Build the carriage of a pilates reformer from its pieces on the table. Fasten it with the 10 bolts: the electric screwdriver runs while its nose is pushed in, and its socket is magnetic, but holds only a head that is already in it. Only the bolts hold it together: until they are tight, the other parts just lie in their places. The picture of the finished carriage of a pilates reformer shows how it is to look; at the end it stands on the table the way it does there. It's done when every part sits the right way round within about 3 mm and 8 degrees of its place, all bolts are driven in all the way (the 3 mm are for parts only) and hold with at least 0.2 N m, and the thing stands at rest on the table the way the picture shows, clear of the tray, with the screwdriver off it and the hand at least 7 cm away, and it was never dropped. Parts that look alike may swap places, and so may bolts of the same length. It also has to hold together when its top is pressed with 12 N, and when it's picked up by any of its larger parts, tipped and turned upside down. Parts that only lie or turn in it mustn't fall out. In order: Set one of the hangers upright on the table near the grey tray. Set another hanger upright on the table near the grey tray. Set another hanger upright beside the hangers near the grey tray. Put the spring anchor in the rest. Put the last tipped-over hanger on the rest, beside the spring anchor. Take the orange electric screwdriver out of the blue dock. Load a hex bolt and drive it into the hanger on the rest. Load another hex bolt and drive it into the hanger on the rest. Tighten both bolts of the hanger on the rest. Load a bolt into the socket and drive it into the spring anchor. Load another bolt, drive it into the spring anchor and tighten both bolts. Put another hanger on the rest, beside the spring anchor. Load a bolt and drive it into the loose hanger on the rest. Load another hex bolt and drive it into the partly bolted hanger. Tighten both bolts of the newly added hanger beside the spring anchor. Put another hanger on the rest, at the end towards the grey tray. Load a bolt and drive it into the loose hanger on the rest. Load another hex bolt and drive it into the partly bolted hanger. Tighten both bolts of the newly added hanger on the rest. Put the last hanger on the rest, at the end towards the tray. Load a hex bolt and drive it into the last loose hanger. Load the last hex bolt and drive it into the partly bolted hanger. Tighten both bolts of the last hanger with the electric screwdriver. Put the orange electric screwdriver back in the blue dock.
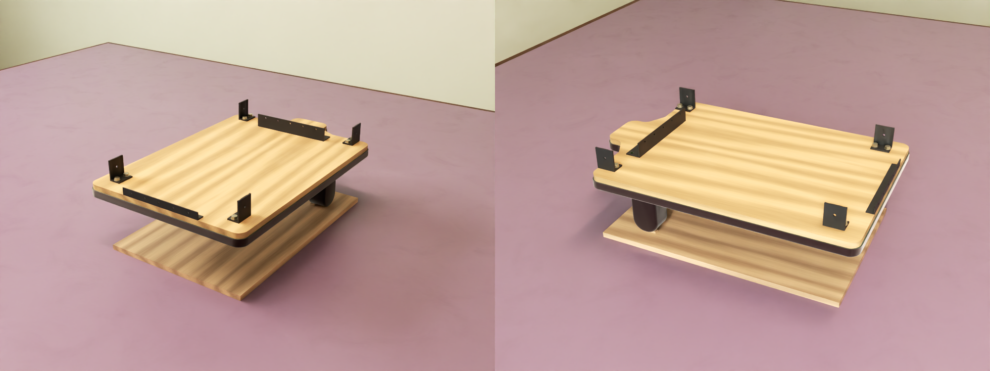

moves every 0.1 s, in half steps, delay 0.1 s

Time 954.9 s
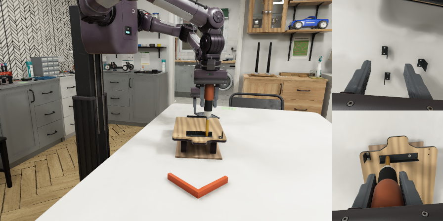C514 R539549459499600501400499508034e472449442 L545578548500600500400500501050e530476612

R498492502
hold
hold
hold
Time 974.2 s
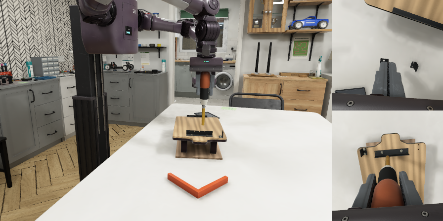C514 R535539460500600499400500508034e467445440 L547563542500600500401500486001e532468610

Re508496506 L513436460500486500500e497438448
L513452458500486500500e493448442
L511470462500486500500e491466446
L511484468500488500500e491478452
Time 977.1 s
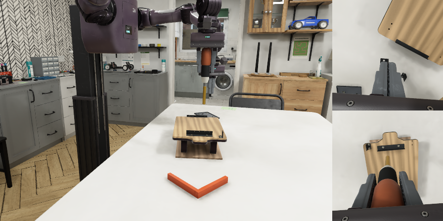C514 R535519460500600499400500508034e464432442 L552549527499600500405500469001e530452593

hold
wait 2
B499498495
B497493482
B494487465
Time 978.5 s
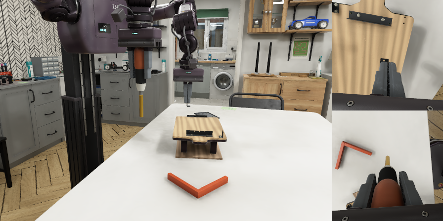C514 R475519414500600500410500543034e401432422 L516549471500600501400500505001e518452538

B497493481
hold
hold
hold
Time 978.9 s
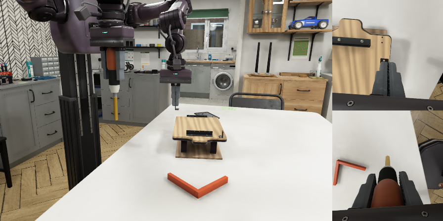C514 R466519410500600499412500548034e395432421 L510549464500600501400500510001e516452534

hold
hold
hold
hold
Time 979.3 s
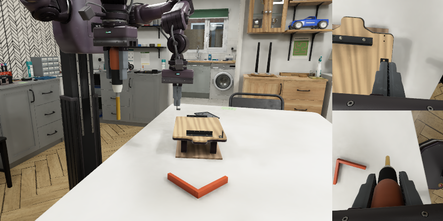C514 R467519410500600499412500548034e395432421 L510549464500600501400500510001e516452533

hold
hold
hold
hold
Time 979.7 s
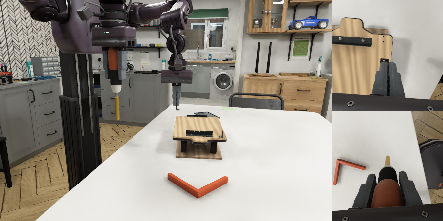C514 R467519410500600499412500548034e395432421 L510549464500600500400500510001e516452533

hold
hold
hold
hold
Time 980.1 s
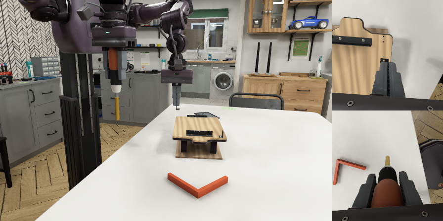C514 R467519410500600499412500548034e395432421 L510549464500600501400500510001e516452533

hold
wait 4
L500504504
L500512504
L500526506
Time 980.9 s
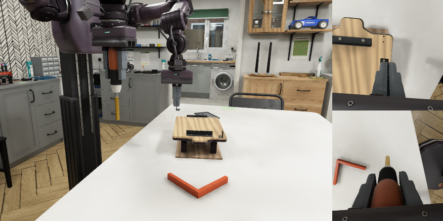C514 R467519410500600499412500548034e395432421 L510551464500600500400499510001e516453533

L502536506
L502548506
L502554506498498500500
L502552506
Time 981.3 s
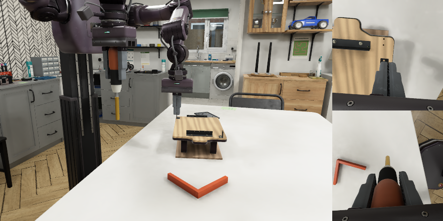C514 R467519410500600499412500548034e395432421 L510561465499600500400499509001e515459532

L502544504
L500530502
L500518502
L500508504
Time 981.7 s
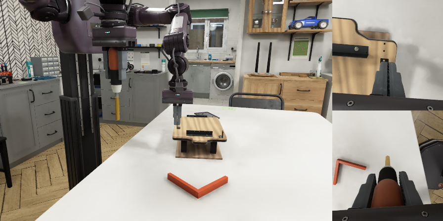C514 R467519410500600499412500548034e395432421 L511569465499600500400499509001e514464531

hold
hold
hold
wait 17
L498502498
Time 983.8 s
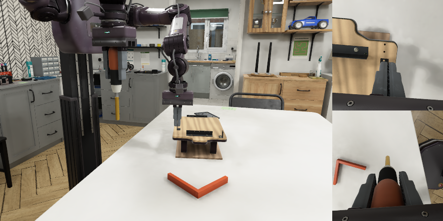C514 R467519410500600499412500548034e395432421 L511569465500600500400500509001e514464531

L498504494
L498506488500500498500
L498508482
L498510482
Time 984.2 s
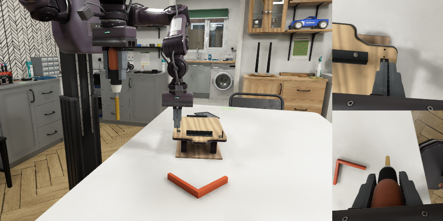C514 R467519410500600499412500548034e395432421 L511571461500600500400500509001e511465527

L498510486
L498506496
L500504502
hold
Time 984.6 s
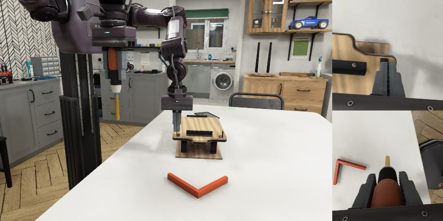C514 R467519410500600499412500548034e395432421 L511573459500600500400500509001e509467525

hold
L498498504
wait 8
L500500504
L500500506
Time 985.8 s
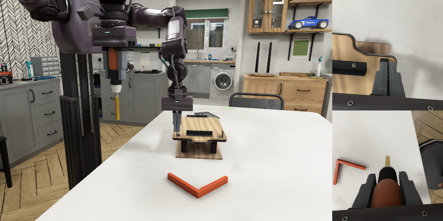C514 R467519410500600499412500548034e395432421 L511573459500600500400500509001e509467525

L500500506
hold
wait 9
L498498504500500500514
L498498504500500500509
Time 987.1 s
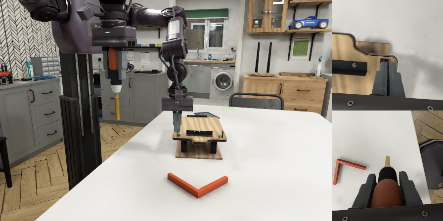C514 R467519410500600499412500548034e395432421 L511573459500600500400500509001e509467525

hold
hold
hold
hold
L500496504
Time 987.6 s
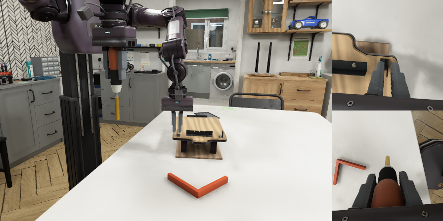C514 R467519410500600499412500548034e395432421 L511573459500600500400500509010e509467525

L500492504
L500480502
L498462502
L498450504
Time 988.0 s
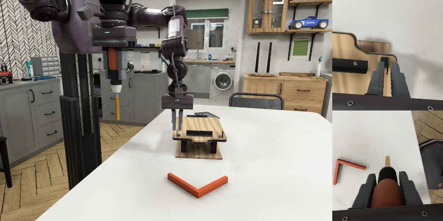C514 R467519410500600499412500548034e395432421 L511569459500600500400500509010e510465526

L500454506
L500466504
L500484504
hold
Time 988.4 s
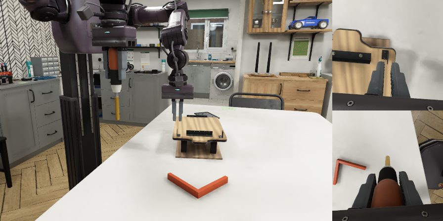C514 R467519410500600499412500548034e395432421 L511562459500600500400500509010e511461527

hold
L498498504
hold
hold
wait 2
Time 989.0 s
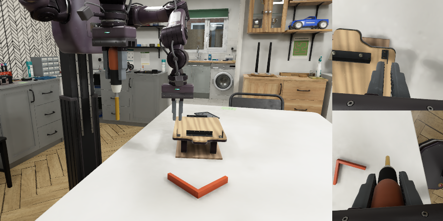C514 R467519410500600499412500548034e395432421 L511562459500600500400500509010e511461527

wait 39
B501506507
B503517523
B505530541
B507540554
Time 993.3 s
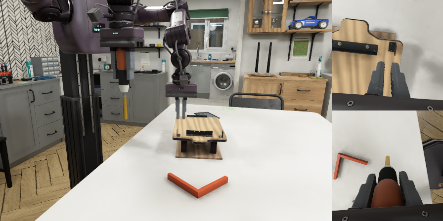C514 R479519417500600500409500542034e409432425 L520562470501600501400501503010e518461539

B507545560
B507545560
B506539553
B505529539
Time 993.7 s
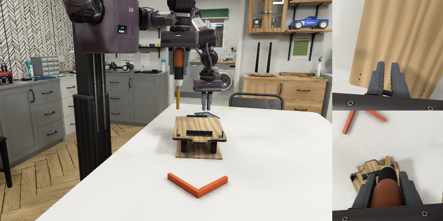C514 R518519449499600499403499525034e444432441 L548562507500600500401500484010e531460572

B502515521
hold
hold
hold
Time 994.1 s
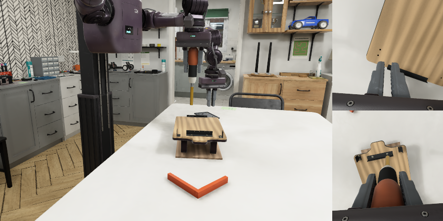C514 R522519454500600499402500521034e450432445 L550562513500600500402500481010e532460579

hold
hold
hold
hold
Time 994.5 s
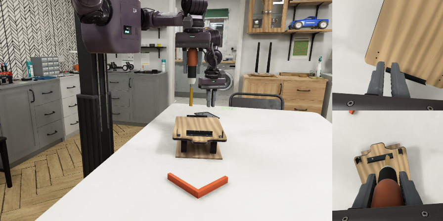C514 R522519454500600499402500521034e450432445 L551562514500600500402500481010e533461579

hold
hold
hold
hold
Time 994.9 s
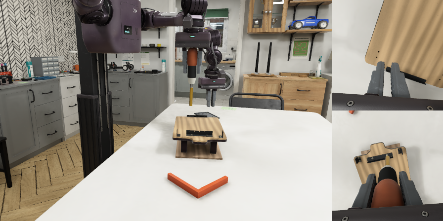C514 R522519454500600499402500521034e450432445 L551562513500600500402500481010e533461579

hold
hold
hold
hold
